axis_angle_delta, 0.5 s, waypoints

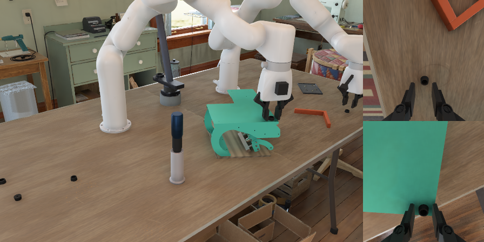R 581 -27 158, 0 0 -100, 50 86 0, 33. L 592 538 54, 0 0 -100, -100 0 0, 31. Camera 1173 -911 616, -69 58 -43, 64 77 0

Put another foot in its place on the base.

right position: 0.0 0.0 0.0; gripper: 2.9
